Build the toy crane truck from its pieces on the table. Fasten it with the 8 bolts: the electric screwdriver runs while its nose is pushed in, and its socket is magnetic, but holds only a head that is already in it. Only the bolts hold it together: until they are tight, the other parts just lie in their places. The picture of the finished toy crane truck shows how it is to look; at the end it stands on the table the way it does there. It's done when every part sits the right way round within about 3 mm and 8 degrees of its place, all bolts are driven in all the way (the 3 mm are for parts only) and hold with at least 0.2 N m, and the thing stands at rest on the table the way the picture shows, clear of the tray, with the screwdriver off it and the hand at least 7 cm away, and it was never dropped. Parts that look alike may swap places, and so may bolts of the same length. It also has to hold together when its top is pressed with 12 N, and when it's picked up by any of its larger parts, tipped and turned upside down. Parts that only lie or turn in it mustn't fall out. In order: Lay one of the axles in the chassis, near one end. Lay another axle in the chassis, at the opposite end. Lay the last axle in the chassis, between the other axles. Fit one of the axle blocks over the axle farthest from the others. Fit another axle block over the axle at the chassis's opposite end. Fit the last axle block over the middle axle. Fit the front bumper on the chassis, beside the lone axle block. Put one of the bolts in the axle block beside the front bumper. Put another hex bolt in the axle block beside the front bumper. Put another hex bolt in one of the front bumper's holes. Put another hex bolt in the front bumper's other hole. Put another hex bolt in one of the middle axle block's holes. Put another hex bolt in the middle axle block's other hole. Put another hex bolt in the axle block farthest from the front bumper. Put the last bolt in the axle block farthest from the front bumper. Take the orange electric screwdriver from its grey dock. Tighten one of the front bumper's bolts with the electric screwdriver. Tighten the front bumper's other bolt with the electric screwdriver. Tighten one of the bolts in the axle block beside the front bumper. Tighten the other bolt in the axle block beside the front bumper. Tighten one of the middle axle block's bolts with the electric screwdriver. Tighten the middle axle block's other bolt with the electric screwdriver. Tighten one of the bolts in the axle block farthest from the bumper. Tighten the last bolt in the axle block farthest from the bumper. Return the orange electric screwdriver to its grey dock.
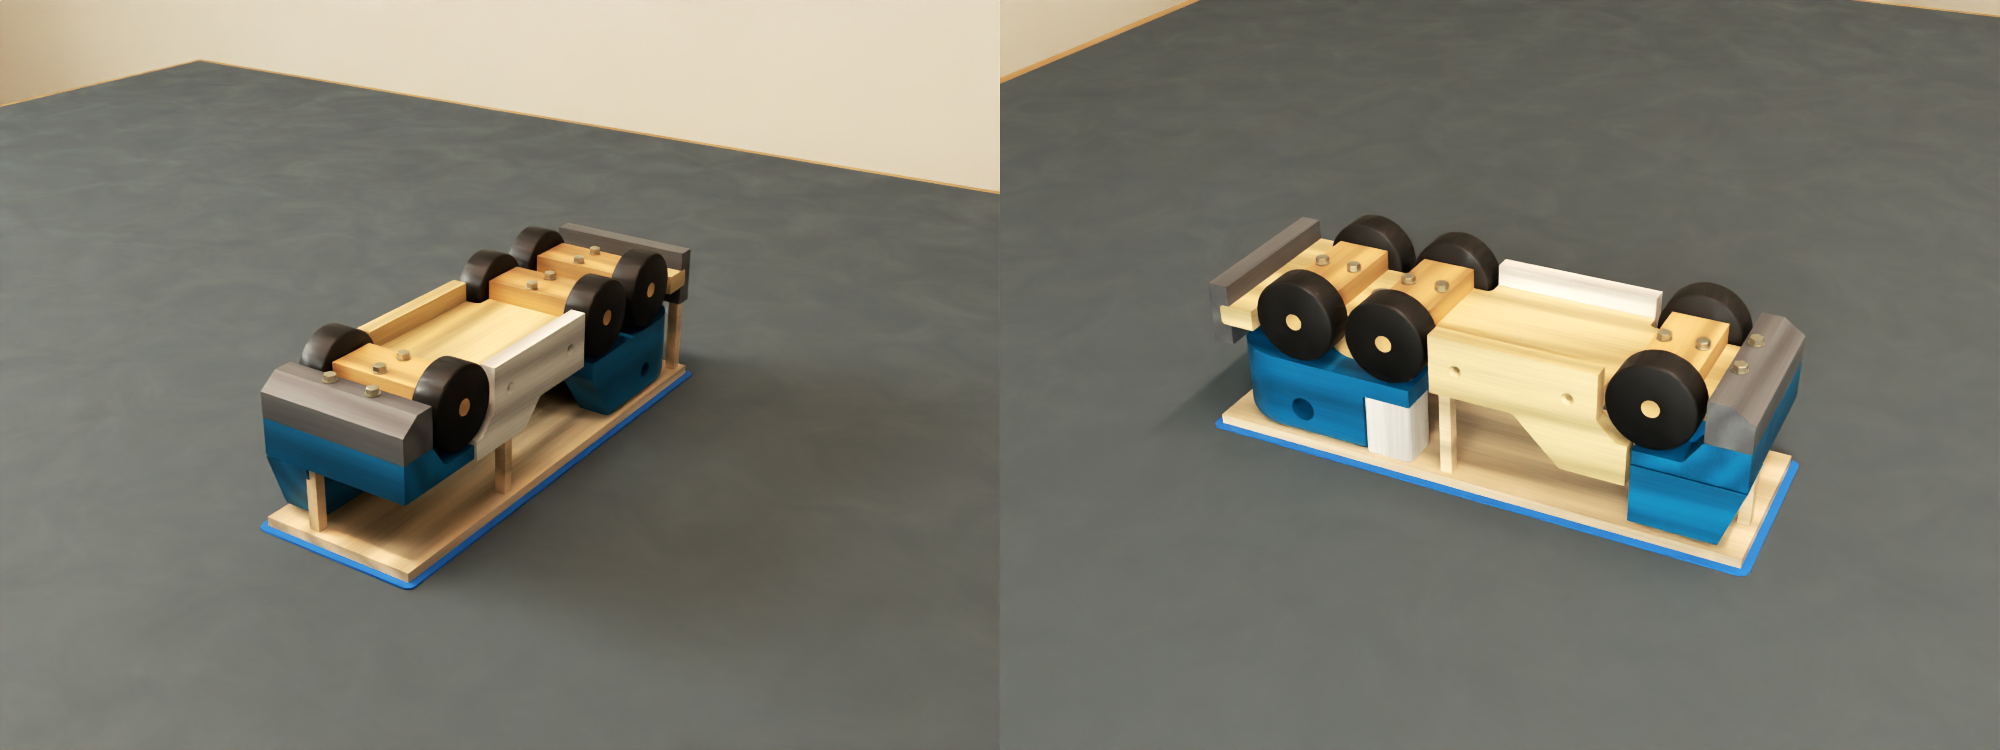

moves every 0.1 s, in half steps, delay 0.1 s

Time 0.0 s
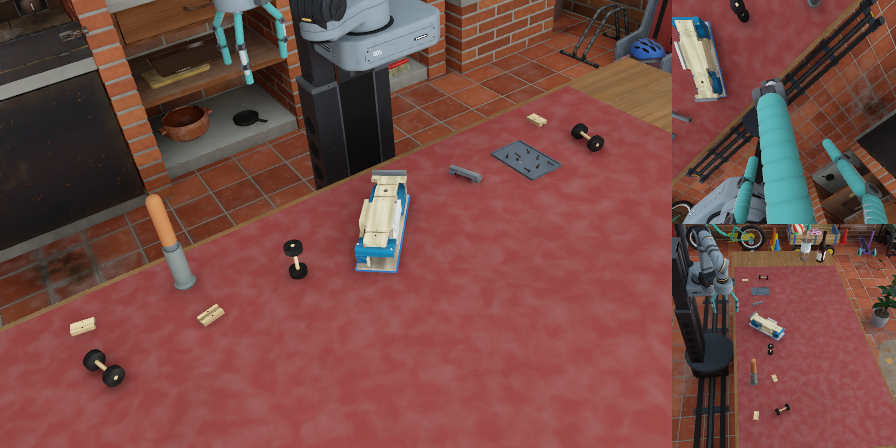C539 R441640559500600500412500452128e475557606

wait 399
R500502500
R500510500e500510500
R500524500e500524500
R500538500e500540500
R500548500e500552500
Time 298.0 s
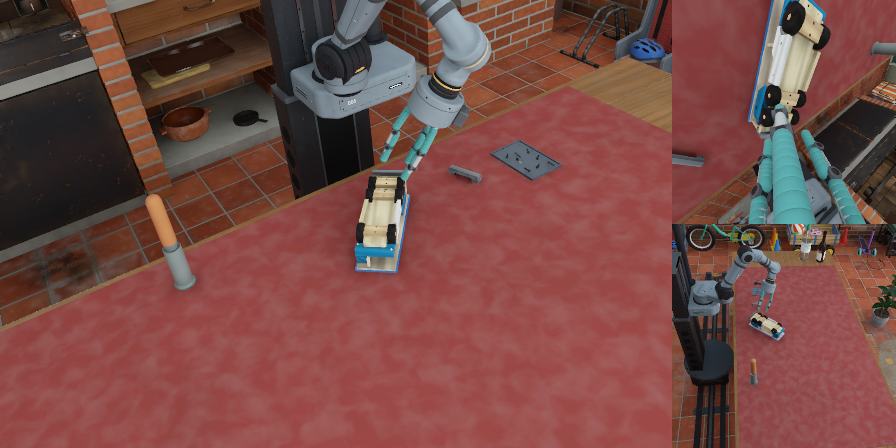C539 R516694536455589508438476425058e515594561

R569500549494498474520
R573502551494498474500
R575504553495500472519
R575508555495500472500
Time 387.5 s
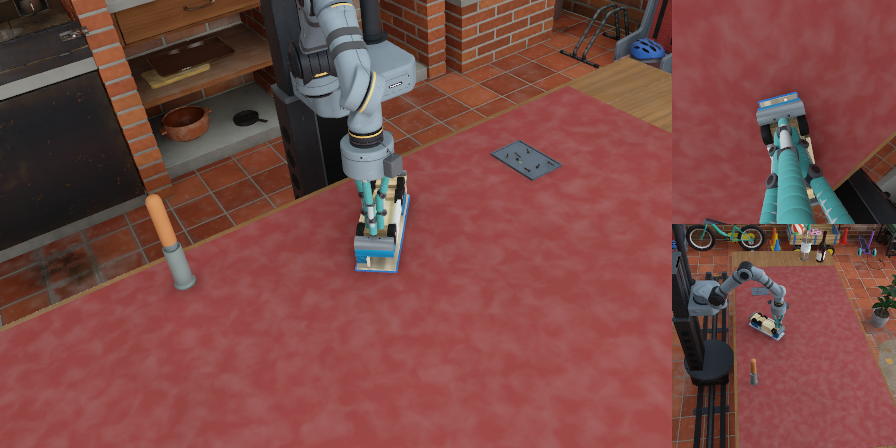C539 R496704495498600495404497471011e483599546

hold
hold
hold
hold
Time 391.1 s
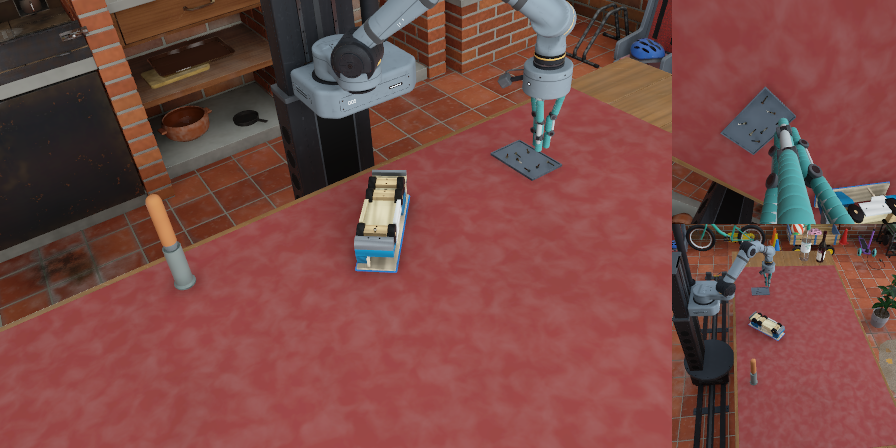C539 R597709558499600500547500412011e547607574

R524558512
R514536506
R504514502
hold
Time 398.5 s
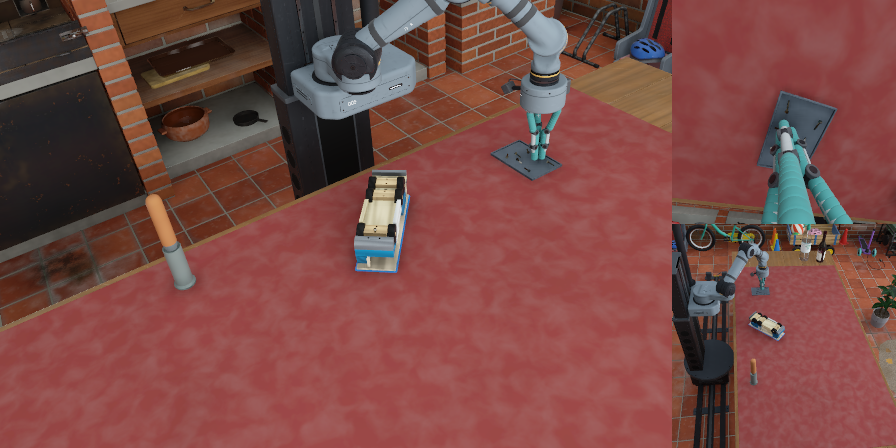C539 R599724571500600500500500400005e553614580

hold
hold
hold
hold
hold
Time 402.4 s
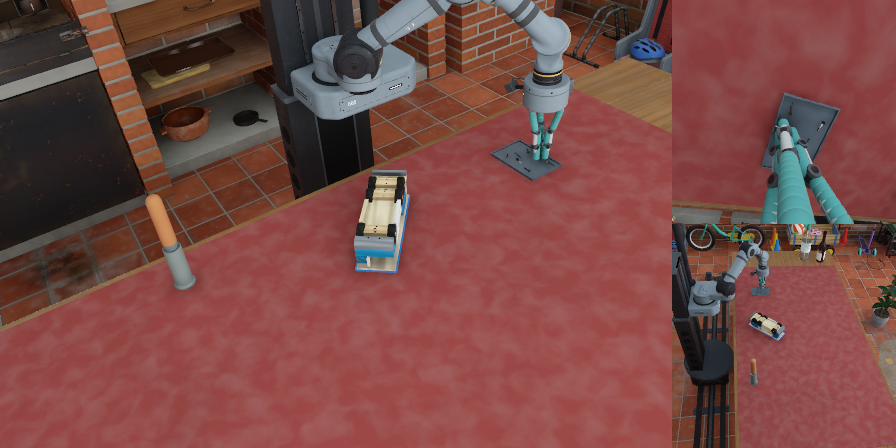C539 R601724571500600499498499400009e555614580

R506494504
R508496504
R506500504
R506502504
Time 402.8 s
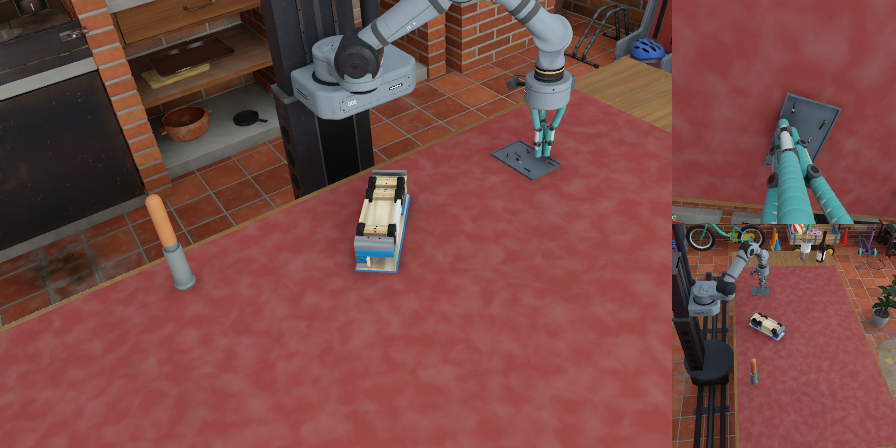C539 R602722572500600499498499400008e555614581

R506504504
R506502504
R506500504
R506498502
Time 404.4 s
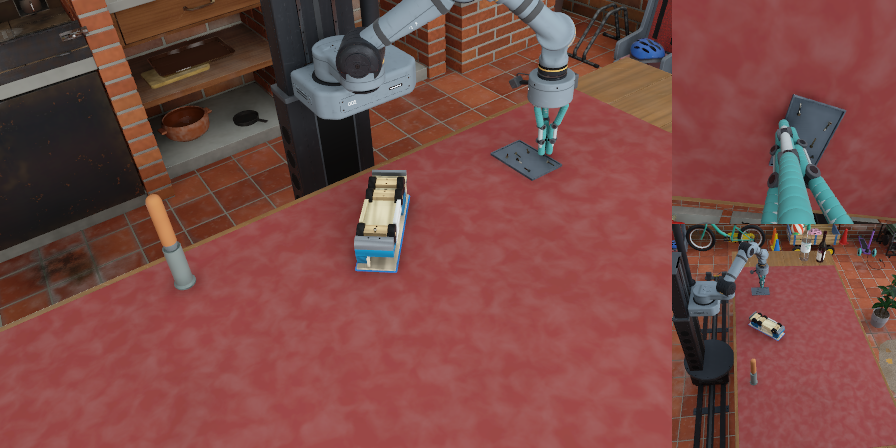C539 R604722573500600500499500400006e556614582

R488480492
R488484492
R492490494
hold
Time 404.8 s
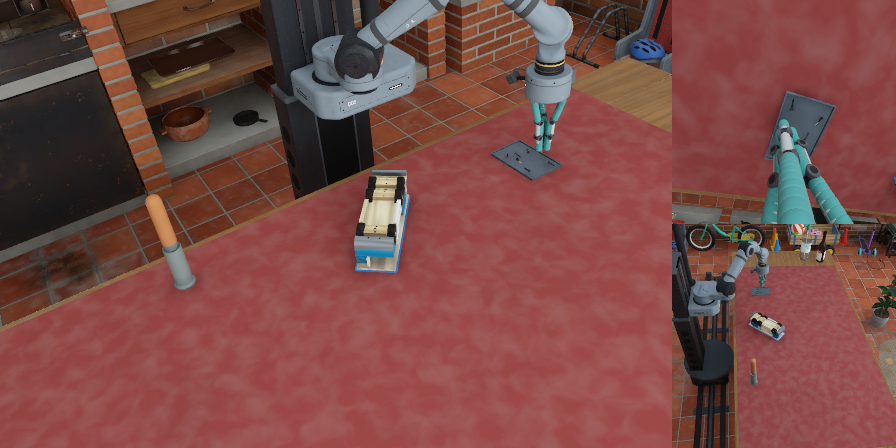C539 R602718572501600500499500400006e553612581

hold
hold
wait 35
R496488498
R490466492
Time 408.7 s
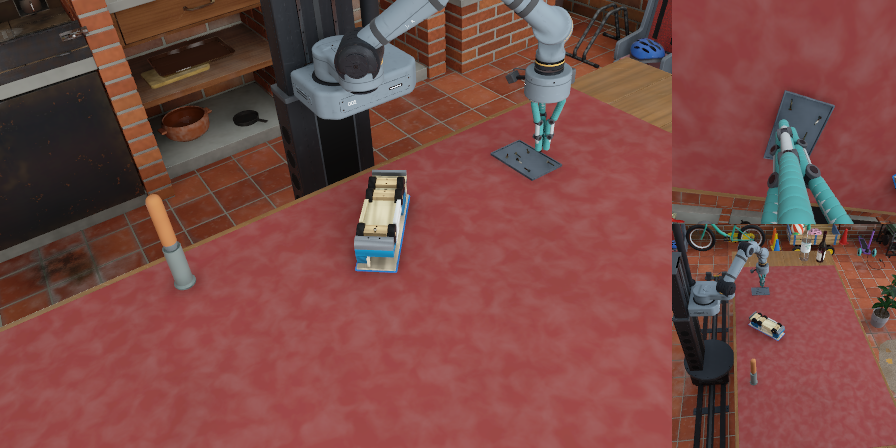C539 R602718572500600500499500400006e553611581

R480442484500504500500
R472424477500512502500
R457426471502530502500
R441444463502554502500
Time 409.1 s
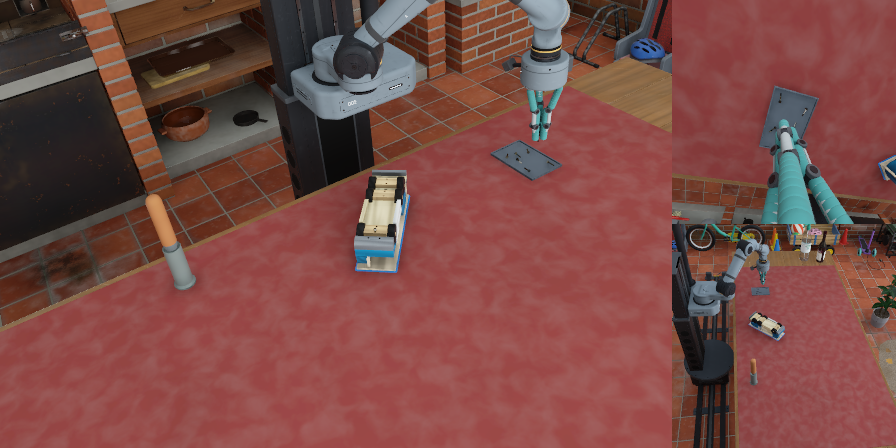C539 R598706568501600499495499400006e546605580

R433464457500570502500
R435480455500574502500
R441492459500576502500
R441498459500576500500
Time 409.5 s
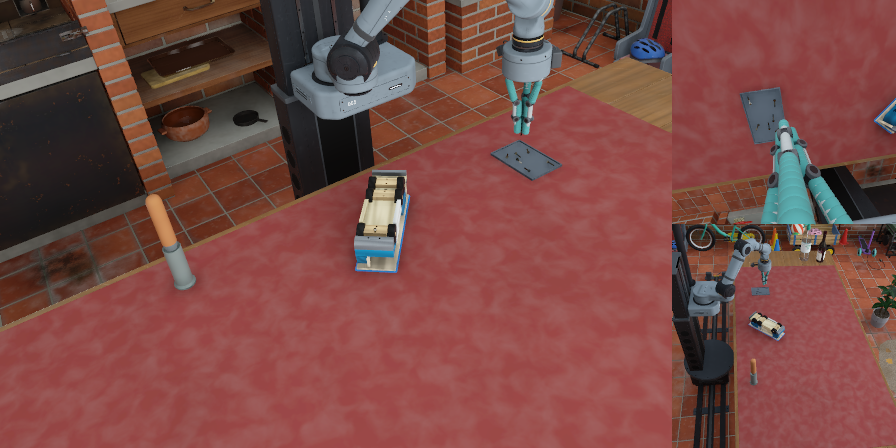C539 R584697559500600500449500414006e534598577

R441498459500574500500
R439498461500574502500
R441498461500576502500e456492481
R441498459500576500500
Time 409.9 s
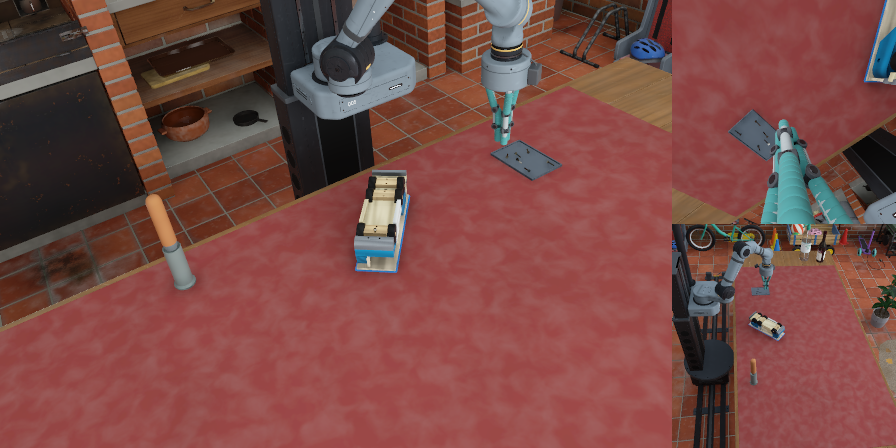C539 R571697551500600500410500456006e524595573

R441498459500574500500
R441500459500574500500
R441500459500576502500
R441500459500576500500
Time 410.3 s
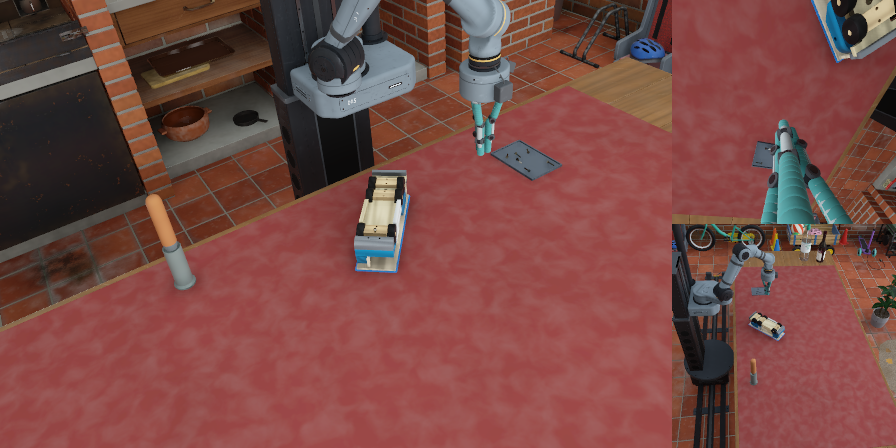C539 R558696542500600500401500512006e515593569

R441500457500574500500
R443500459500574502500
R441502461500576502500
R439500461498574502500
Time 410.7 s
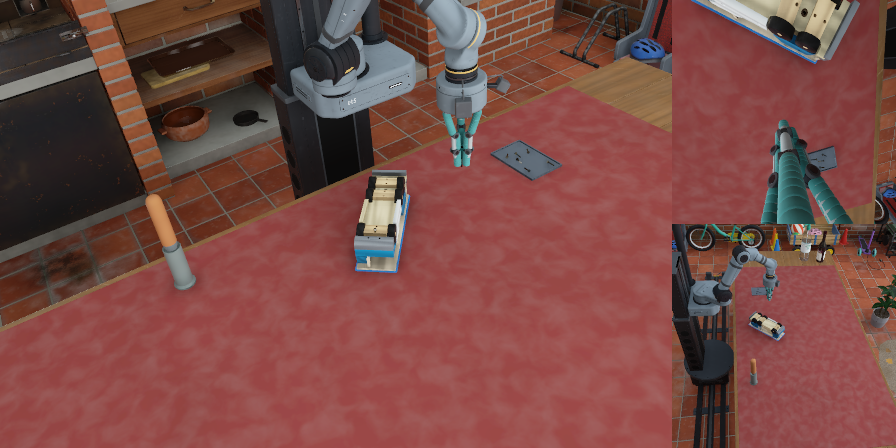C539 R545696532500600501423500564006e507592565

R437498461498574500500
R439500461500576500500
R439500459500576502500
R441498461500574502500
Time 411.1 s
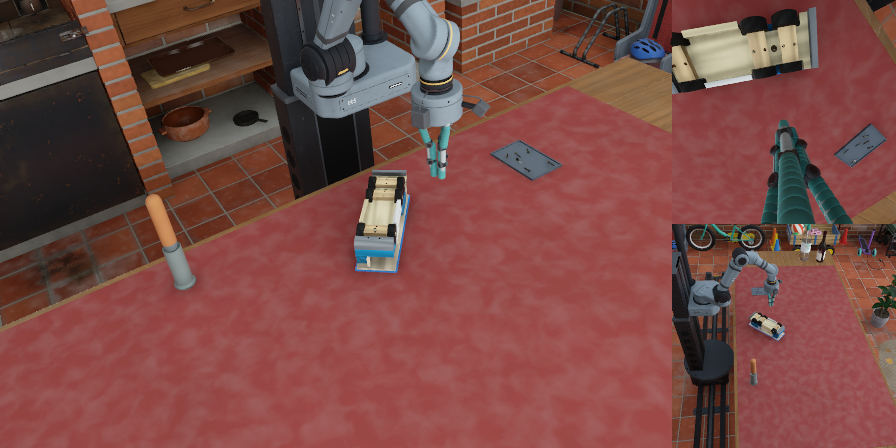C539 R532696524501600500471500596006e500591562

R441498463498574502500
R441498461498576500500e468504485
R441498459498576500500
R443500459500574500500
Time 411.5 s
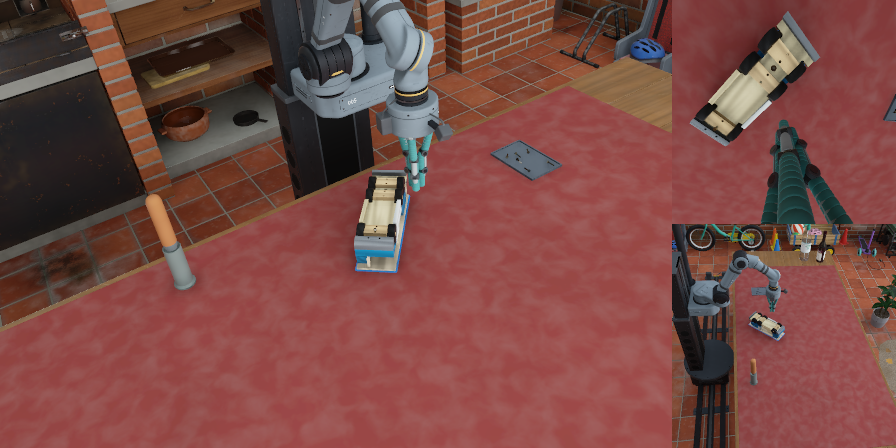C539 R519696515500600500529500596006e493592559

R443502459500574502500
R443502459500574502500
R443504461498574500500
R445508461498572500500
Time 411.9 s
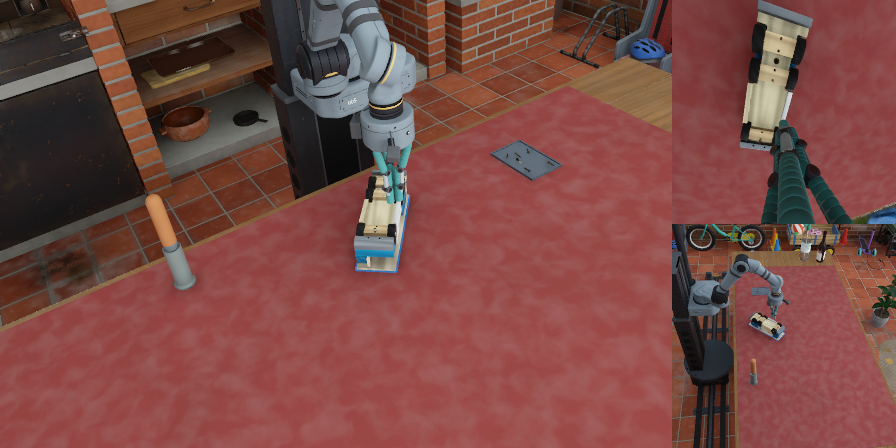C539 R506696506500600501576500565006e488593554

R459520469500554502500
R480534484500528502500
R496532496
R500516502
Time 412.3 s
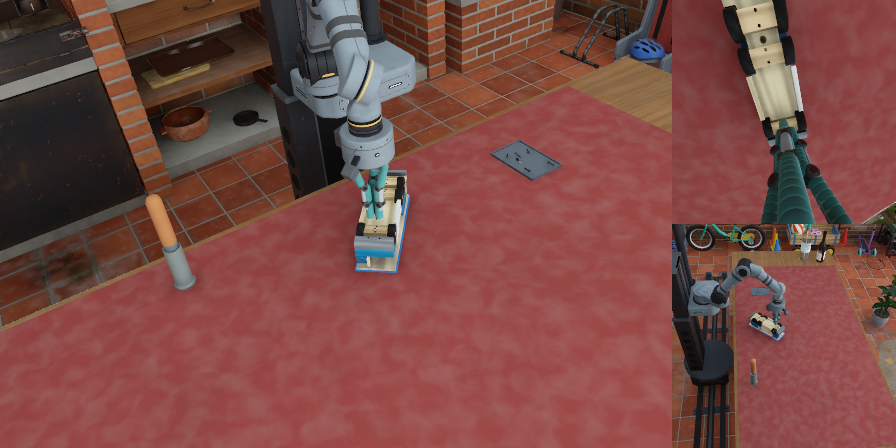C539 R497701500500600501595500530006e485596548

hold
hold
hold
hold
hold
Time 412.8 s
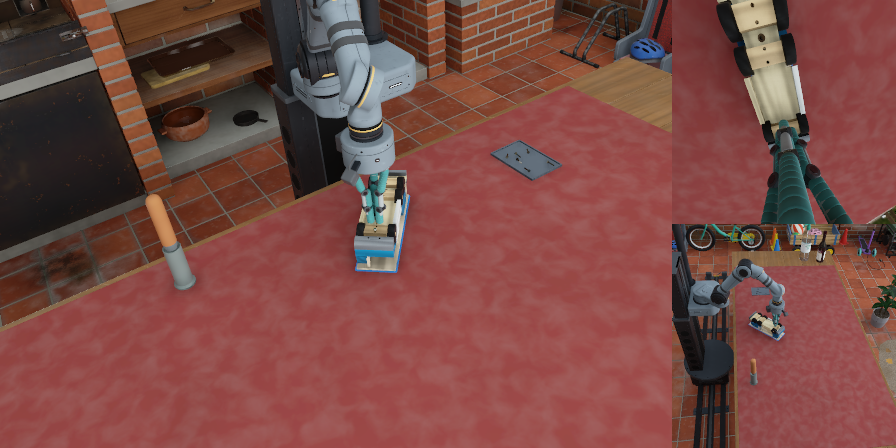C539 R497703500500600500595500530006e485597548

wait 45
R500500498
R498504496
R498506496
R498504498
R498504500
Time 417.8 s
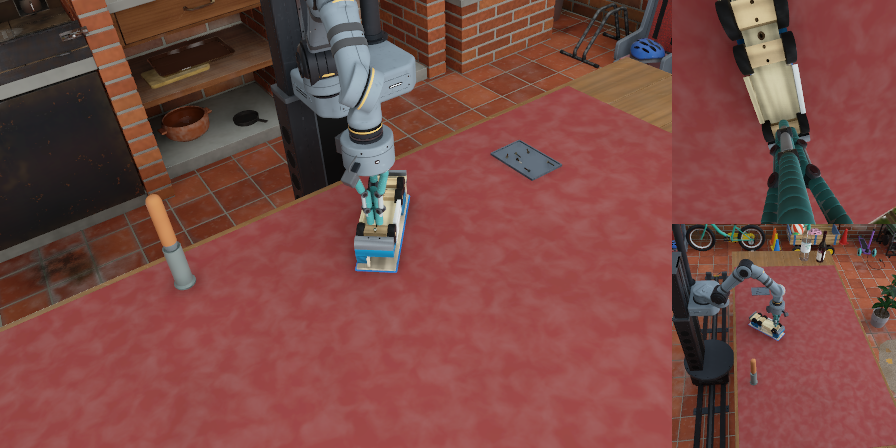C539 R497703499500600500595500530006e485597547

hold
R500502502
R500502502
R500504500
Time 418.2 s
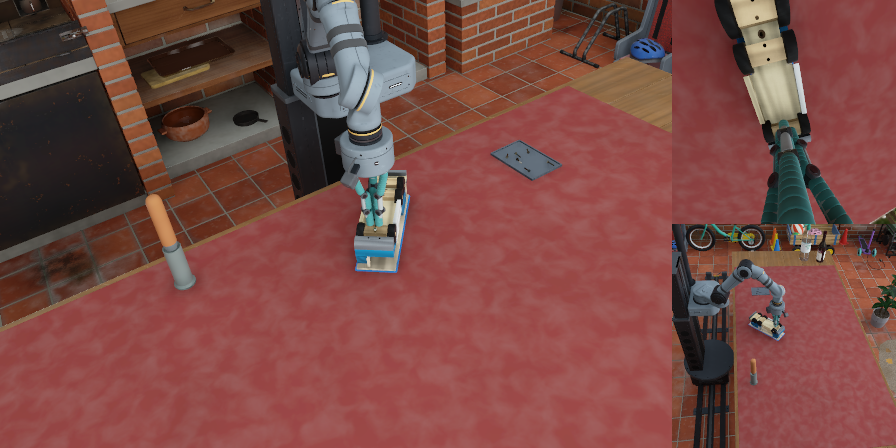C539 R496704499500600500595500530006e485597547

R500506500
R500506500
hold
hold
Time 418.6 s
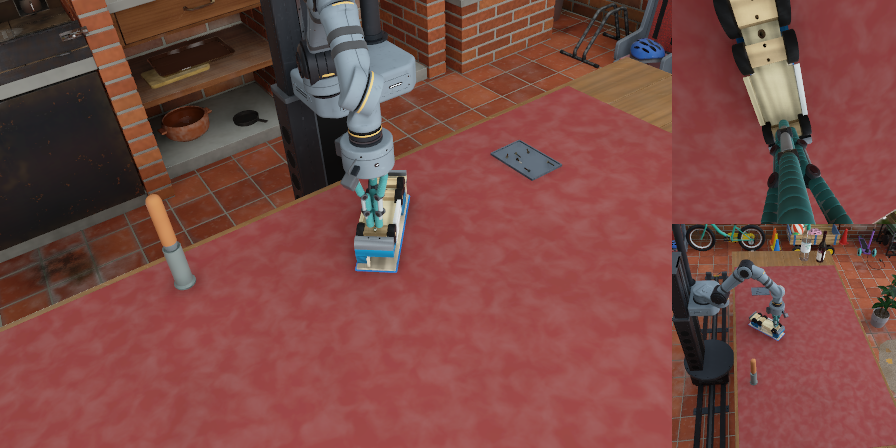C539 R496705500500600500595500530006e485598547

hold
hold
R500500500500500500514
R500500500500500500505
hold
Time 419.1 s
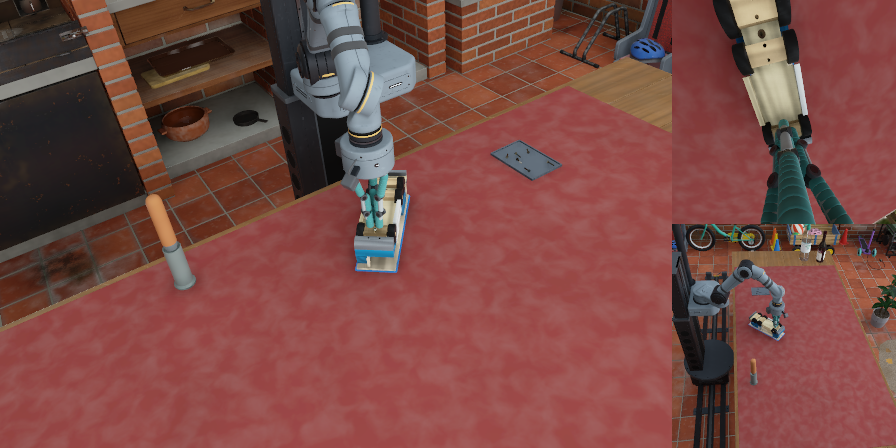C539 R496705500500600500595500530011e485598547

hold
hold
hold
hold
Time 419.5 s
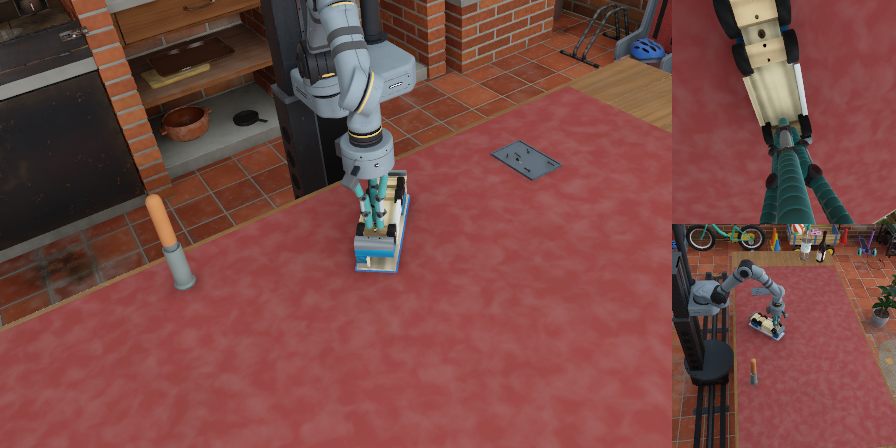C539 R496705500500600500595500530011e485598547

hold
hold
hold
hold
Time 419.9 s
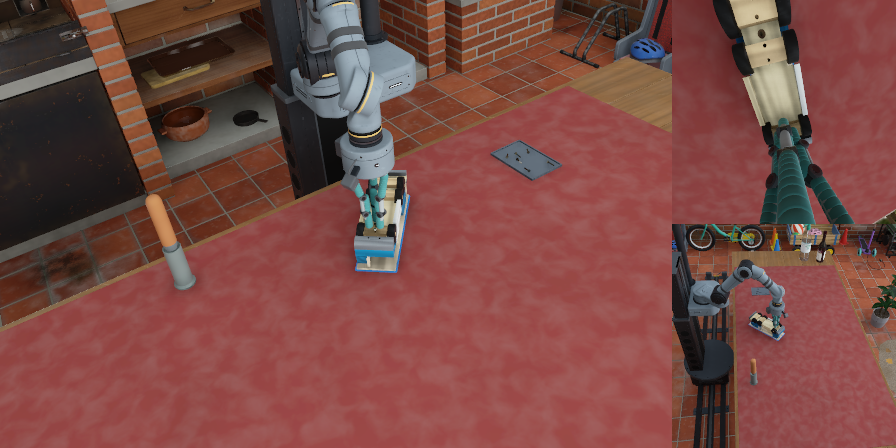C539 R496705500500600500595500530011e485598547

hold
hold
hold
hold
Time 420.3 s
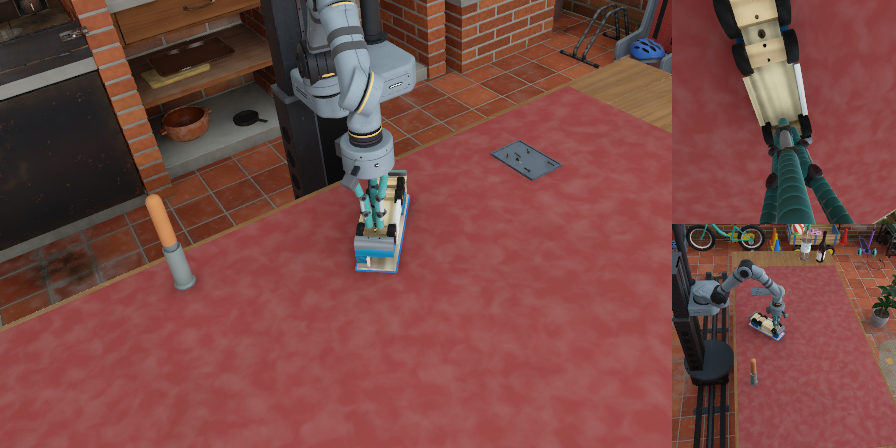C539 R496705500500600500595500530011e485598547

hold
hold
hold
hold
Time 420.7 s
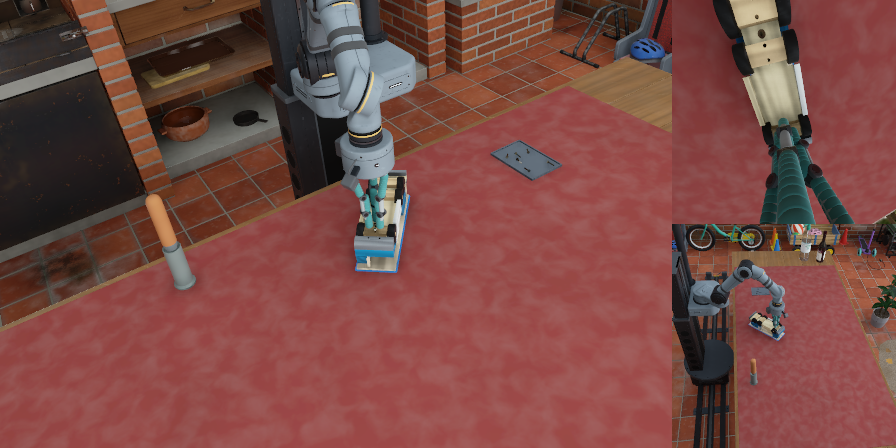C539 R496705500500600500595500530011e485598547

hold
hold
hold
hold
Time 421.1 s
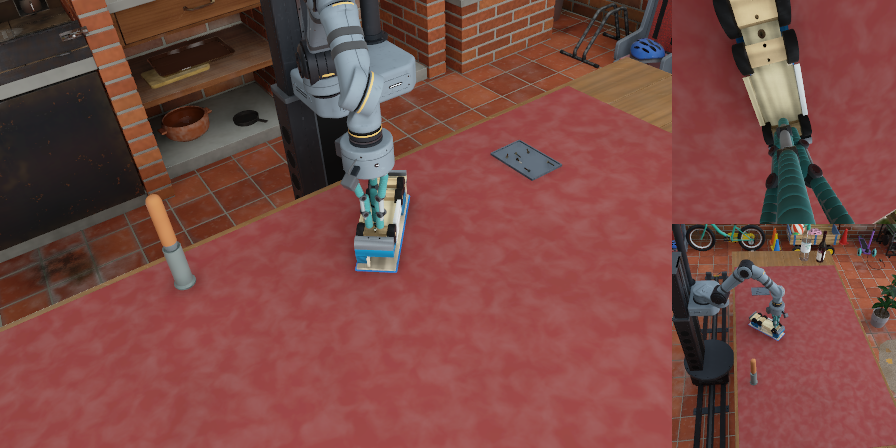C539 R496705500500600500595500530011e485598547

hold
hold
hold
hold
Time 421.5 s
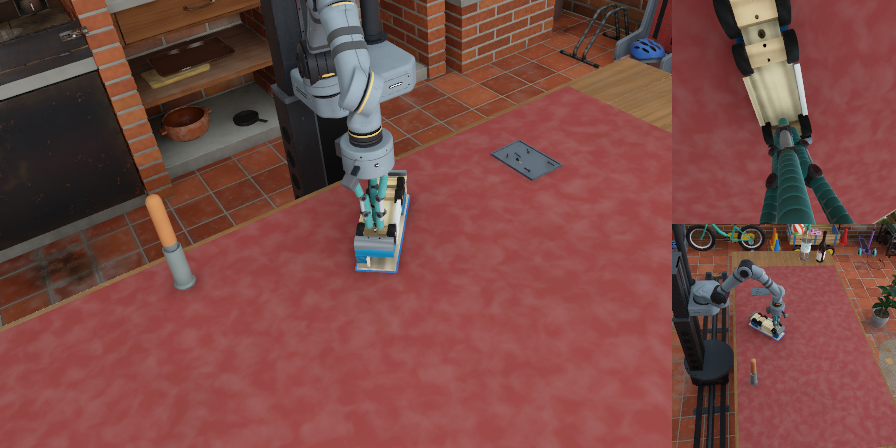C539 R496705500500600500595500530011e485598547

hold
hold
hold
hold
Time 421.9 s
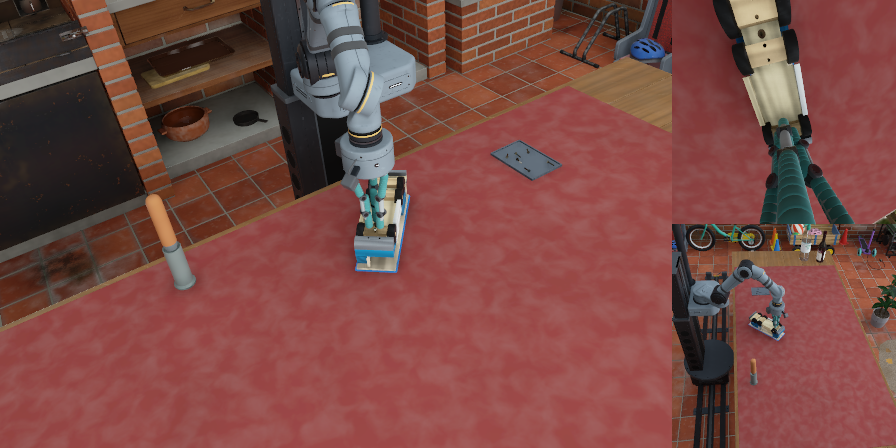C539 R496705500500600500595500530011e485598547

hold
hold
hold
hold
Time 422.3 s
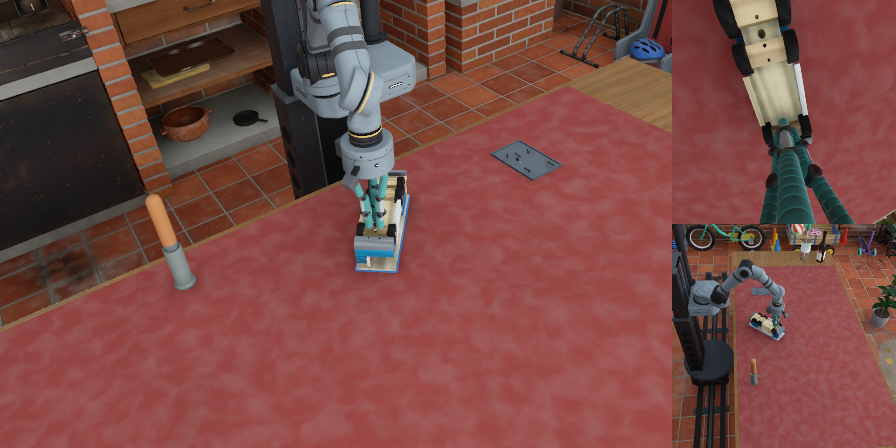C539 R496705500500600500595500530011e485598547

hold
hold
hold
hold
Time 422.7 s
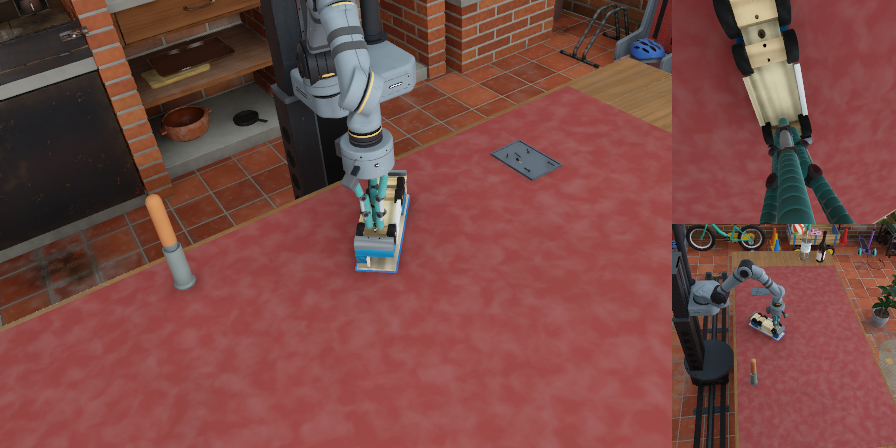C539 R496705500500600500595500530011e485598547

hold
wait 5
R502486502500498500500
R506464506500494500500
R528462521500474500500
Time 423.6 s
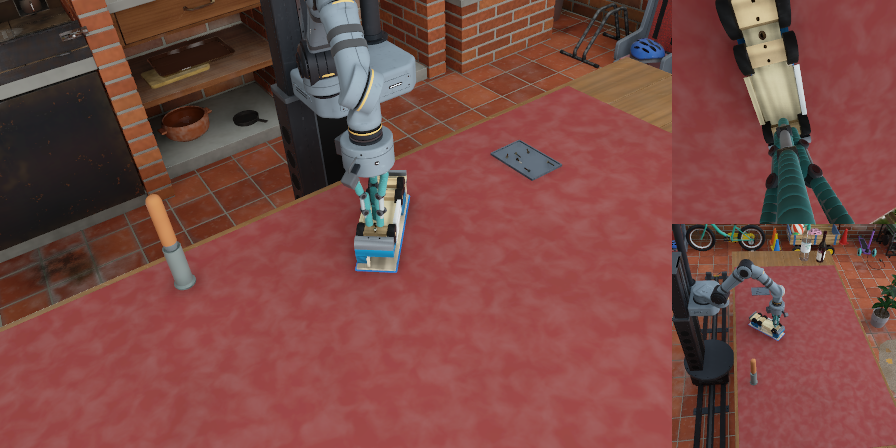C539 R497703500500600500595500531011e485597547

R555478541500448500500
R571492553502434500500e525488532
R575498557502428500500
R569500557502428500500
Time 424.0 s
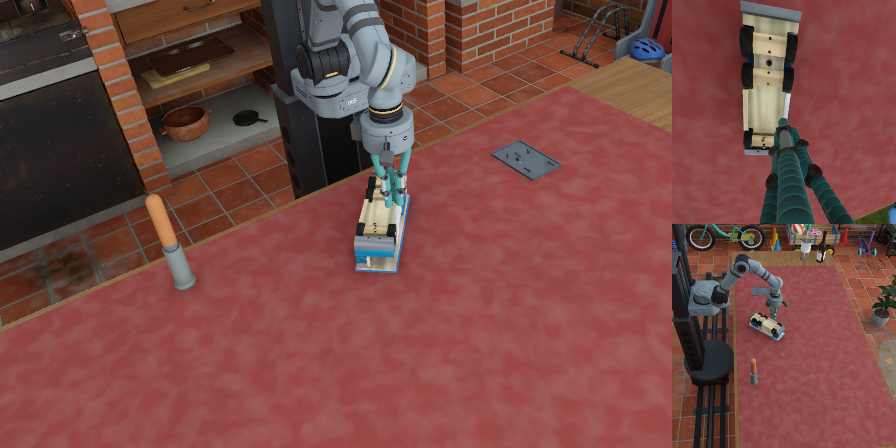C539 R509699509500600500576500566011e489593554

R569500559502428500500
R573500559500426500500
R573500559502426498500
R575498557502428498500
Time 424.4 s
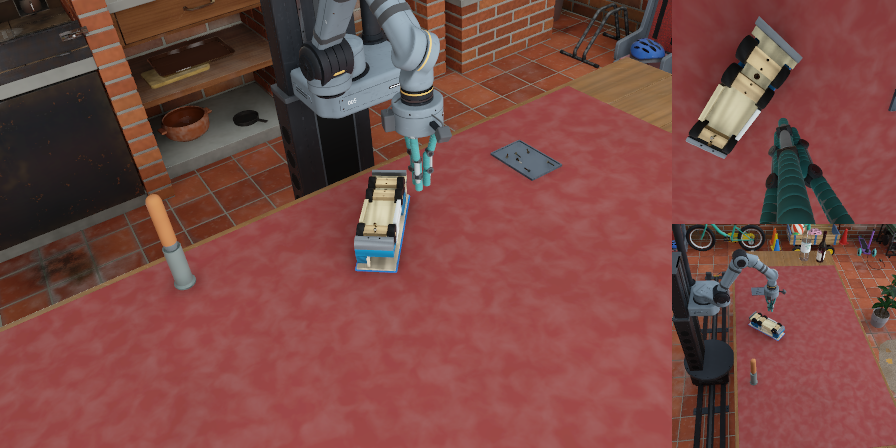C539 R525699522499600500528501596011e496591561

R577498555502428500500
R575500557502428500500
R573502559502428498500
R571500559500428498500
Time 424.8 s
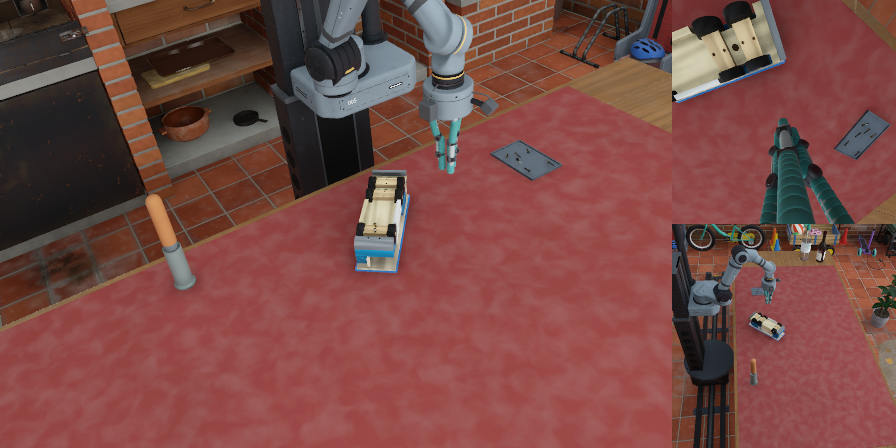C539 R541698534499600500473500596011e505591566

R571500559500428500500
R573502559502428500500
R573506559502428500500
R575510559502430498500
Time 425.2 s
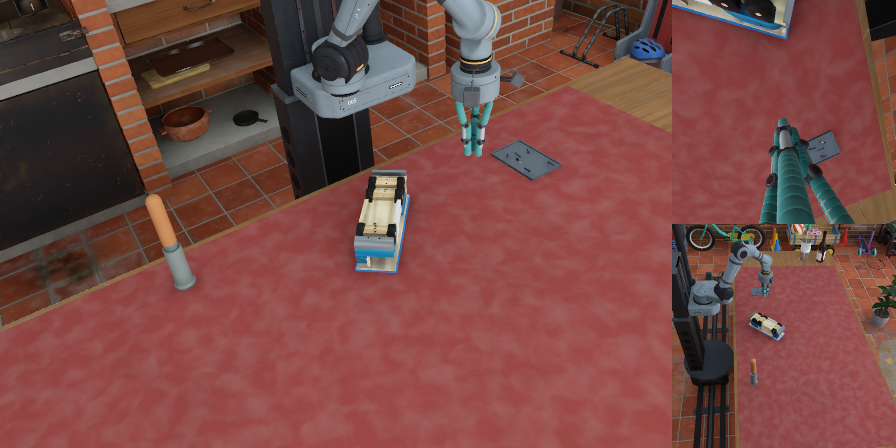C539 R557699547499600500426499568011e515591571

R575516559500432498500
R573528557500440498500
R569542553500452500500
R559558543502470500500e560538509
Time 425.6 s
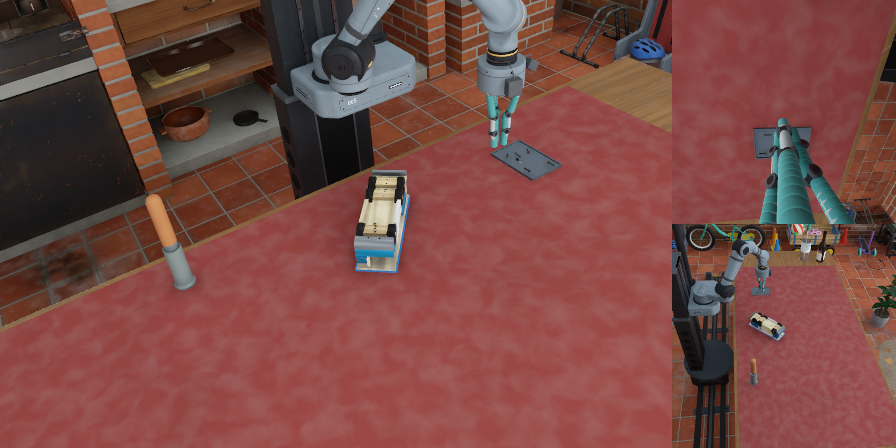C539 R574704560499600500403499525011e527594576

R545572533502486498500
R528568523
R520552518
R512530510
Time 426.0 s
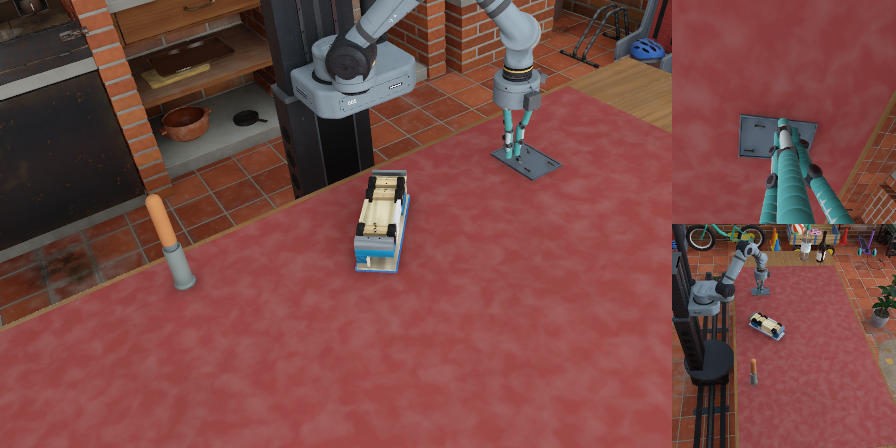C539 R582718567498600500401498515011e541603577

R504512504
hold
hold
hold
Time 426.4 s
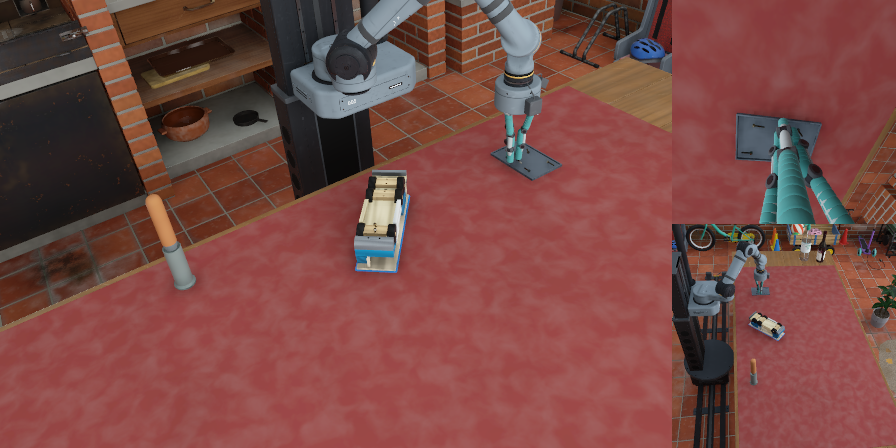C539 R584721568499600500401499515011e543605578

hold
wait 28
R504500502
R514504510498498500500
R518506514
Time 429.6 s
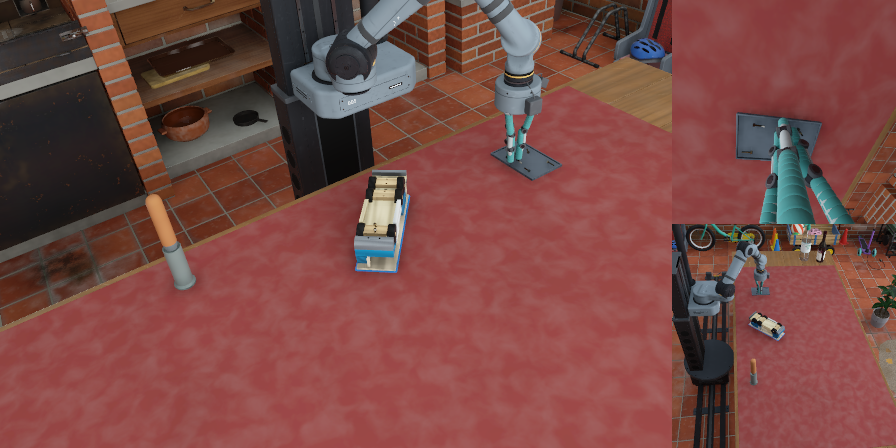C539 R584721569500600500401500515011e543605578

R516508514500496500500
R510508510
R504508504
R502510500
